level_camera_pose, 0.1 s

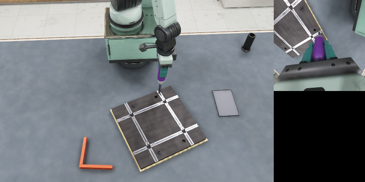R 110 887 745, 0 100 0, -9 0 100, 34. Camera 1071, 0 81 58, 100 0 0
R527722436500600500491500600034

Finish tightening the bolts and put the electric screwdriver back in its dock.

R527720436500600500491500600025
